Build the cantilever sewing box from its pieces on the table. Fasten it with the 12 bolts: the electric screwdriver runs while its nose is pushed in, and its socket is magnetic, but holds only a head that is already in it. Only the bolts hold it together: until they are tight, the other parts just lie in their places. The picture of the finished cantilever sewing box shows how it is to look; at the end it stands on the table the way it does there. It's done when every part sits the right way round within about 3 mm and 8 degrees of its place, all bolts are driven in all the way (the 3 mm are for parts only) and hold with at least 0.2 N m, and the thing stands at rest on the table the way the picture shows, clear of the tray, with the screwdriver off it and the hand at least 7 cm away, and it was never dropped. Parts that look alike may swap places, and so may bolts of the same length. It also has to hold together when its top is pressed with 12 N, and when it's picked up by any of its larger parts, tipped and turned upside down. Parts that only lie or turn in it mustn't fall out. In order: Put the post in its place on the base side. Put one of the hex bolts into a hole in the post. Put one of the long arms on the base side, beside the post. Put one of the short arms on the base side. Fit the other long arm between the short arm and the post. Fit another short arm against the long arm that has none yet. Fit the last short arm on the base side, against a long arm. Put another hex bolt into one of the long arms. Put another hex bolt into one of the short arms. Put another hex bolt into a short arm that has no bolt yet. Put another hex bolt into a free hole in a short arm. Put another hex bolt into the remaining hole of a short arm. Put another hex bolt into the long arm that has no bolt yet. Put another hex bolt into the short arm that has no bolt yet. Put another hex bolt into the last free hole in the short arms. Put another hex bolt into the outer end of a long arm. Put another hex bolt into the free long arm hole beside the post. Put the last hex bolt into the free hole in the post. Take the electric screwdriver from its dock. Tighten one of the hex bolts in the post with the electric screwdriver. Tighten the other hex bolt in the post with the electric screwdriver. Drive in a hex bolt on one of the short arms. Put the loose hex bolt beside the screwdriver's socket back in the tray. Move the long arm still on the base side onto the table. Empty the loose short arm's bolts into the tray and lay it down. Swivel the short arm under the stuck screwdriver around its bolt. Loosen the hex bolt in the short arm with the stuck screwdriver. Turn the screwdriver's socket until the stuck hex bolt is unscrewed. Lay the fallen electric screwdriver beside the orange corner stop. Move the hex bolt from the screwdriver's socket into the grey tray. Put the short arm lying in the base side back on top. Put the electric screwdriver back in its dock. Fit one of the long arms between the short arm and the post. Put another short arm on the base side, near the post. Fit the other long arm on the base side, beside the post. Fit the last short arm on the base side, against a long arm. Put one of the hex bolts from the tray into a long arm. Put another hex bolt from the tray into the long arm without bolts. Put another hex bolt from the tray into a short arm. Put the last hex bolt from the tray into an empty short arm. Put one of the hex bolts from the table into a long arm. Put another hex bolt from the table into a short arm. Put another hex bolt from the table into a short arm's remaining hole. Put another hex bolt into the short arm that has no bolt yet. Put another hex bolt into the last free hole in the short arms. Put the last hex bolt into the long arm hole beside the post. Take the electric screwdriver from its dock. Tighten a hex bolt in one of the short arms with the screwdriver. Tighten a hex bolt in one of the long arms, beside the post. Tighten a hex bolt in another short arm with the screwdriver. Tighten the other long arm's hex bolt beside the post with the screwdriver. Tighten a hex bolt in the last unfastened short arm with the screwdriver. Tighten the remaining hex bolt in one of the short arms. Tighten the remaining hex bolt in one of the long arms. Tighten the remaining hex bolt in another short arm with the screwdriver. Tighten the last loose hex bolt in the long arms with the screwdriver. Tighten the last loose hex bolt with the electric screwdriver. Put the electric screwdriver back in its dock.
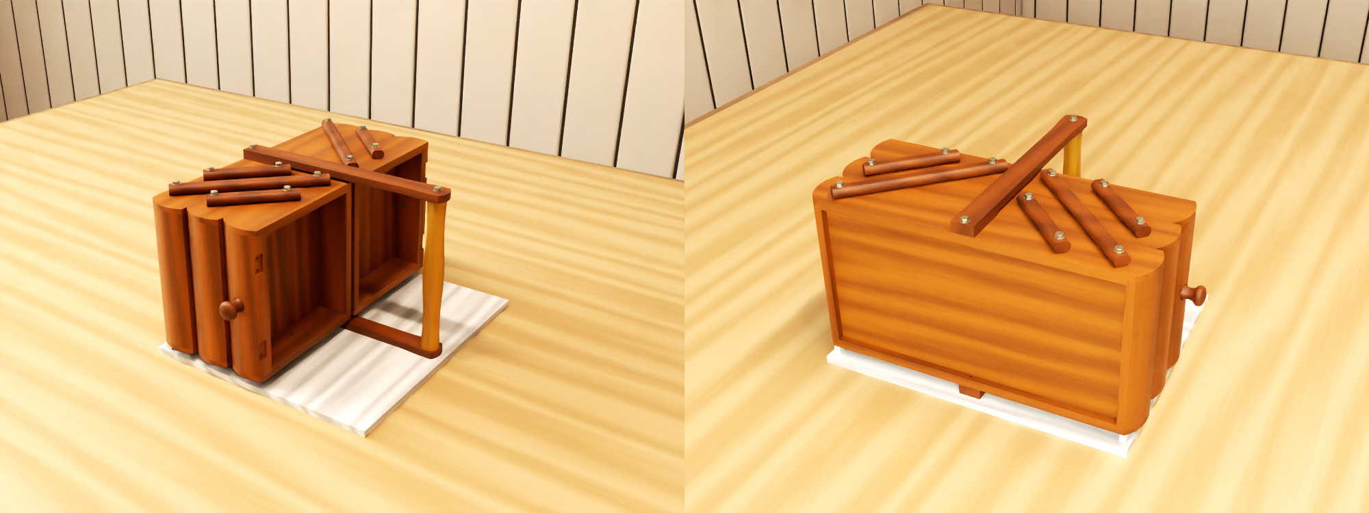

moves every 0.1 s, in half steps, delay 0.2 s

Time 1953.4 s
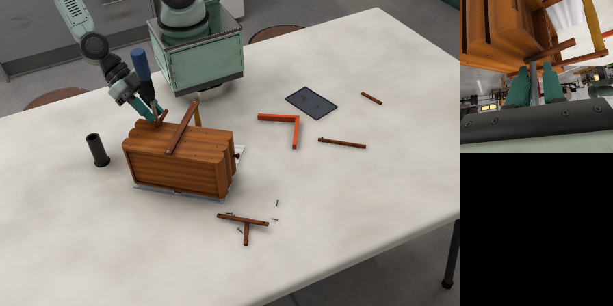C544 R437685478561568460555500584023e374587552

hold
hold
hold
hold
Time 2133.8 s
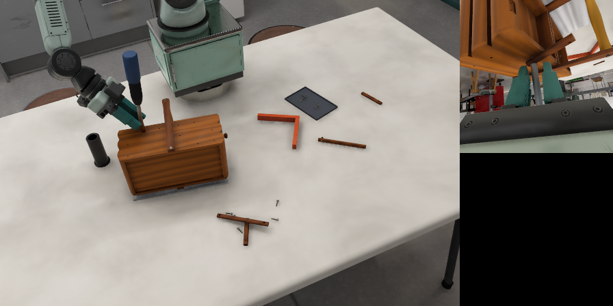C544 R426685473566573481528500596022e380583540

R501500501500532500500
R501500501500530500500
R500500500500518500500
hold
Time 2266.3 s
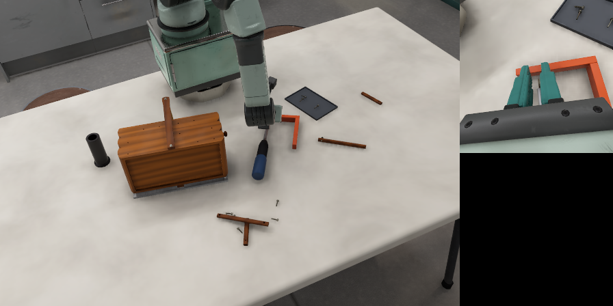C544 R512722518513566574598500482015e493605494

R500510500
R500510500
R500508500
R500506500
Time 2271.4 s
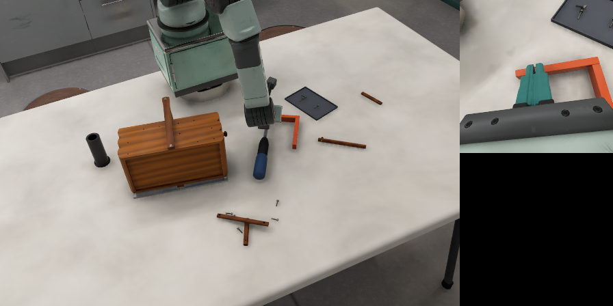C544 R512722519513566574598500482002e489605492

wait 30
R500496500
R500494500
R500492503
R501492507
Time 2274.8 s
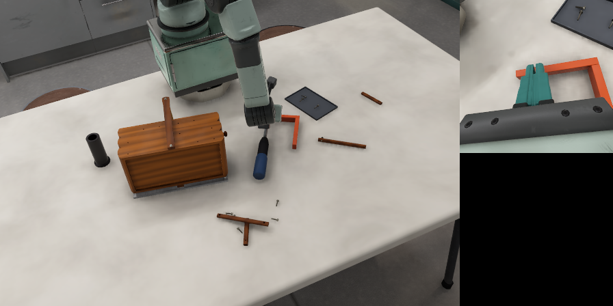C544 R512722519513566574598500482002e489605492

R504496513
R504498519
R504498521
R504500521
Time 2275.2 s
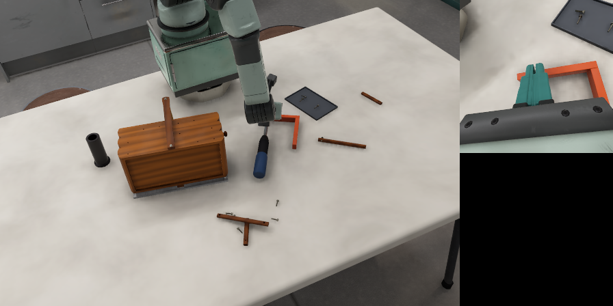C544 R513721521513566574598500482002e489603493

R504500521
R505500520
R505500520
R504498521
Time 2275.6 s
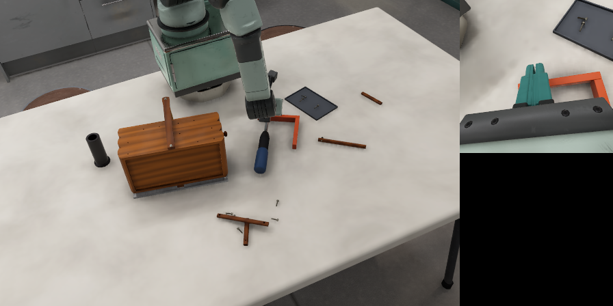C544 R514721526513566574598500482002e490603494

R502498520
R504500519
R505500520
R505500523
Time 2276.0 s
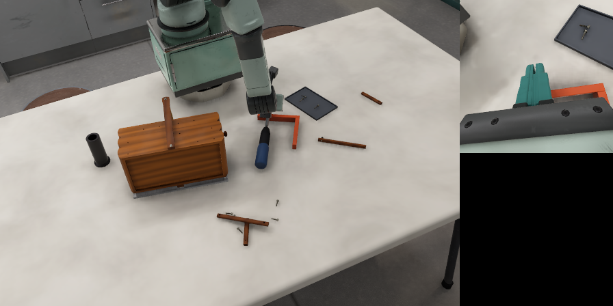C544 R514720530513566574598500482002e491602494

R504500521
R505498520
R505498520
R504500521
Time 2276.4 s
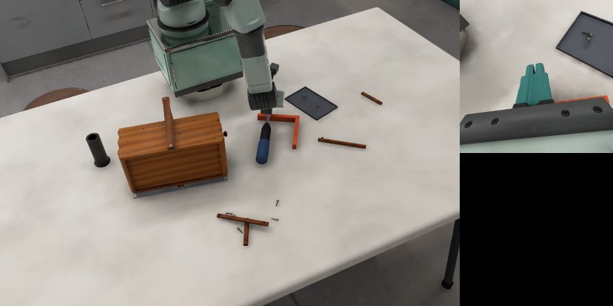C544 R515721535513566574598500482002e492602495

R504500519
R504500519
R501498513
hold
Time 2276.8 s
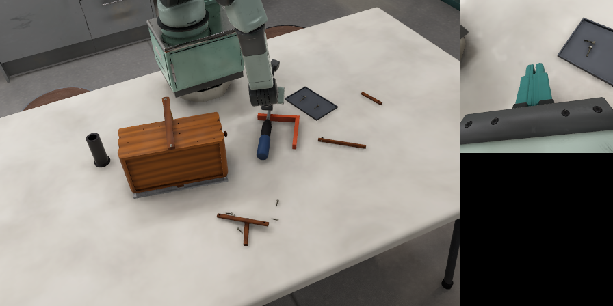C544 R516721539513566574598500482002e493602496

R500500500
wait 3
R501500501
R501500504
R501500507
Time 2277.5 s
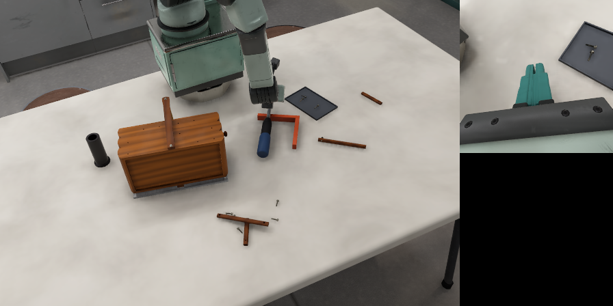C544 R516721540513566574598500482002e493602496

R501500507
R501500507
R501500507
R501500507
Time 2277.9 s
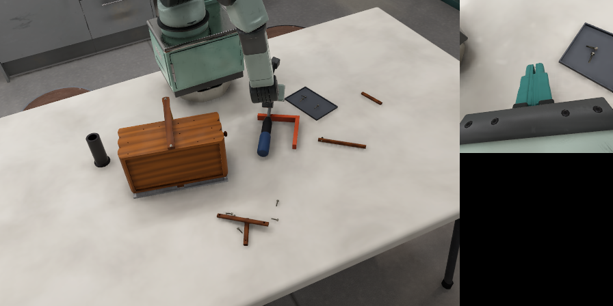C544 R516721541513566574598500482002e493602496

R501500507
hold
hold
hold
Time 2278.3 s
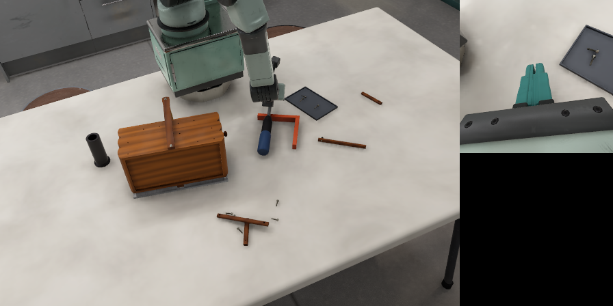C544 R517721543513566574598500482002e493602496

hold
Re474506484
hold
R501498501
R501498504
hold
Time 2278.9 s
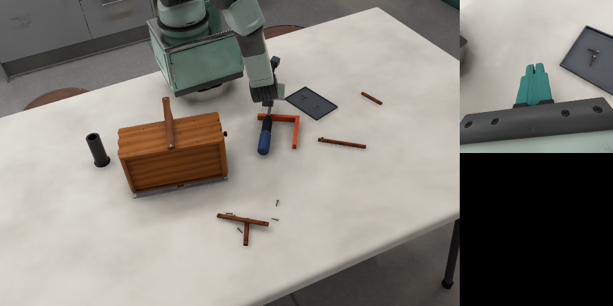C544 R517721543513566574598500482002e490603494

R501500504
R503500506
R501500507
hold
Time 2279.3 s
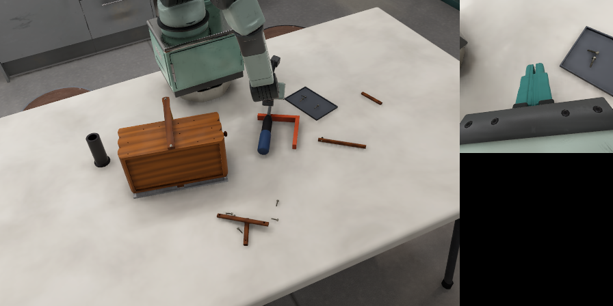C544 R517721544513566574598500482002e491603494

hold
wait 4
R500500503
R501500504
R503500506
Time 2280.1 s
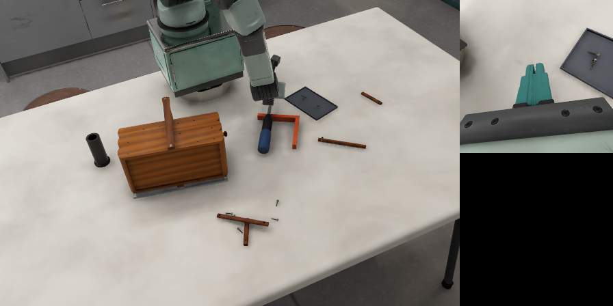C544 R517721544513566574598500482002e491603494

hold
hold
R499498501
hold
hold
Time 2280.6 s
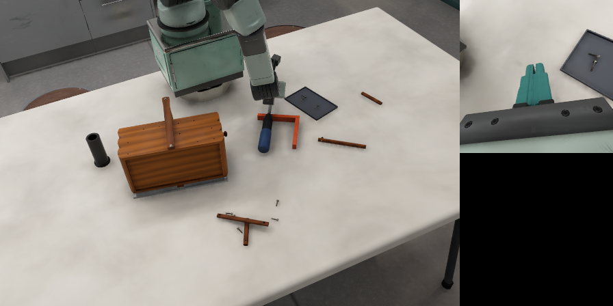C544 R517721545513566574598500482002e491603494

hold
R500500503
R501500504
R503500506
R501500504
hold
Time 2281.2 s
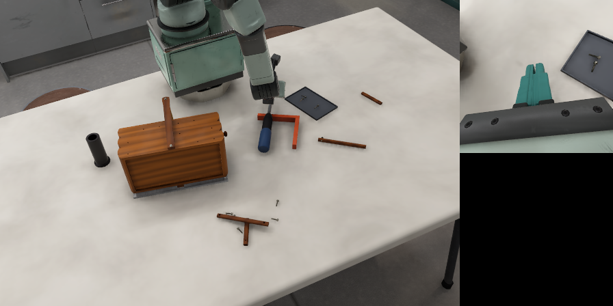C544 R517721546513566574598500482002e491603494

hold
hold
hold
hold
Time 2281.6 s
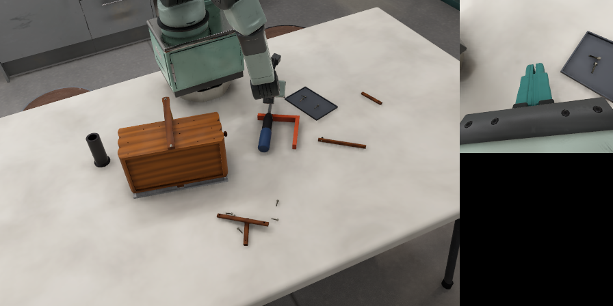C544 R517721546513566574598500482002e491603494

R500500500
R501500501
R501500504
hold
R500500503
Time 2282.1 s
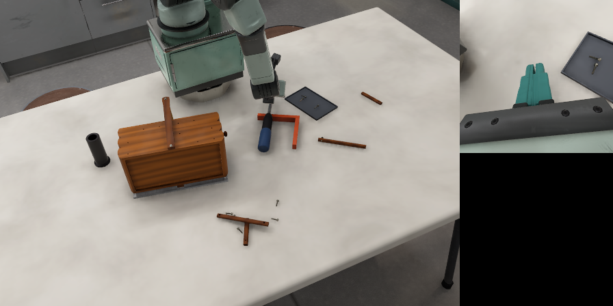C544 R517721547513566574598500482002e491603494

hold
hold
hold
hold
